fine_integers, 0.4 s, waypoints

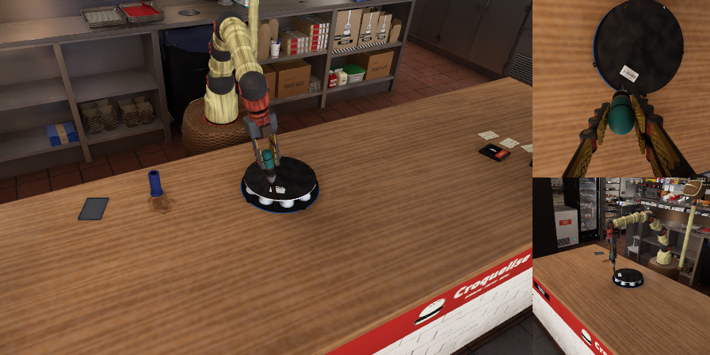R 725 -106 227, 0 21 -98, 1 98 21, 35. Base. Camera 1682 -622 988, -70 37 -61, 45 89 3
72536,-10642,22705,-141,-31206,-3284,3527,0,0,0

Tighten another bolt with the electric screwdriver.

72590,-10396,22621,-127,-31282,-3061,0,8,1,2
